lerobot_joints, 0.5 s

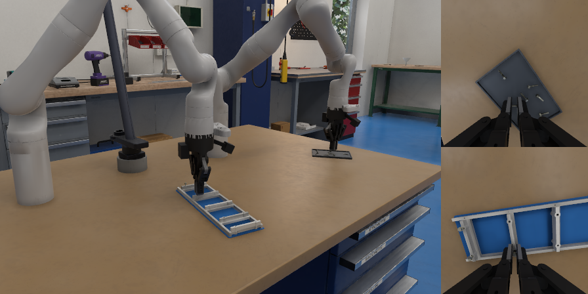R joints 60 40 21 105 -22 39 -138, 367 -2 49, -1 0 -100, 93 -37 -1, 6. L joints -16 54 58 103 -55 56 -81, 354 691 44, 0 0 -100, -2 -100 0, 8. Camera 1093 -584 408, -71 65 -26, 67 74 1
{"right_j1.pos": 60.3, "right_j2.pos": 40.4, "right_j3.pos": 21.0, "right_j4.pos": 105.0, "right_j5.pos": -22.5, "right_j6.pos": 39.3, "right_j7.pos": -138.1, "right_grip.pos": 7, "left_j1.pos": -16.3, "left_j2.pos": 53.7, "left_j3.pos": 57.7, "left_j4.pos": 103.2, "left_j5.pos": -54.7, "left_j6.pos": 56.5, "left_j7.pos": -81.4, "left_grip.pos": 9}

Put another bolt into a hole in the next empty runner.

{"right_j1.pos": 65.3, "right_j2.pos": 42.0, "right_j3.pos": 29.7, "right_j4.pos": 105.2, "right_j5.pos": -31.1, "right_j6.pos": 41.6, "right_j7.pos": -161.9, "right_grip.pos": 0, "left_j1.pos": -16.3, "left_j2.pos": 53.7, "left_j3.pos": 57.7, "left_j4.pos": 103.2, "left_j5.pos": -54.7, "left_j6.pos": 56.5, "left_j7.pos": -81.4, "left_grip.pos": 11}
